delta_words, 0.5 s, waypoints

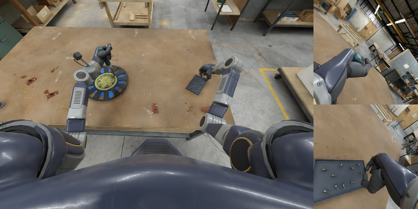R 317 571 488, 0 100 0, -32 0 95, 2, tips 17 35 107, 19 59 108, 6 44 75, -10 40 66, -21 39 60. L -239 392 544, 87 3 50, 50 6 -87, 0, tips 35 -65 102, 20 -41 66, 5 -39 66, -10 -33 62, -22 -32 59. Base. Head 0 64. Camera 1351, 0 90 44, 100 0 0

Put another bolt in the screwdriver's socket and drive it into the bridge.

R right 0 tipaway 0 close 1t500500500i500500500m500500500r500500500l500500500 L left 1 down 5 tipaway 0t500500500i501494490m500495489r499491493l500492491 B500500500 E499500
